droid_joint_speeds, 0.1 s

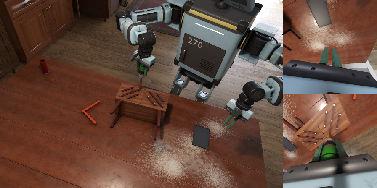R joints 87 42 -74 111 -95 101 67, 416 -190 293, 0 -1 -100, 0 -100 1, 37. L joints 104 74 -104 127 -109 67 -133, 406 328 252, 34 -5 -94, 17 98 1, 12. Torso joints 512. Base. Camera 1143 270 1019, -59 -36 -73, -60 79 9

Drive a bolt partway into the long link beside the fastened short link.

[0.01, -0.02, -0.02, 0.01, 0.01, 0.02, -0.39, 1.00, 0.00, 0.00, 0.00, 0.01, 0.00, 0.00, 0.00, 0.89, 0.000, 0.000, 0.000, 0.00]
